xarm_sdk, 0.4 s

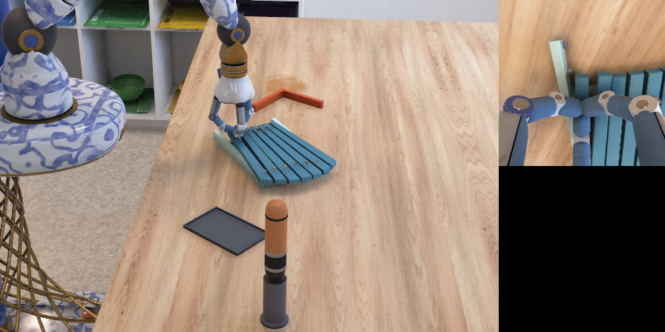R 461 150 42, 0 0 -100, 99 -11 0, 0, tips 0 -8 132, 7 3 133, -7 4 132. Base. Camera 632 -1567 903, -7 87 -48, 100 8 0
arm.set_servo_cartesian([460.9, 149.6, 41.5, -179.9, 0.0, 84.0])
arm.set_gripper_position(0)
arm.move_thumb(0.0, -7.7, 132.5)
arm.move_index(7.1, 3.4, 132.8)
arm.move_middle(-7.3, 3.8, 132.4)
base.move(0.0, 0.0, 0.0)

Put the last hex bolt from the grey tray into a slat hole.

arm.set_servo_cartesian([460.9, 149.7, 41.3, -179.9, 0.0, 84.0])
arm.set_gripper_position(50)
arm.move_thumb(0.0, -11.6, 132.4)
arm.move_index(11.1, 5.8, 132.7)
arm.move_middle(-10.0, 5.4, 132.3)
base.move(-0.1, 0.1, 0.0)
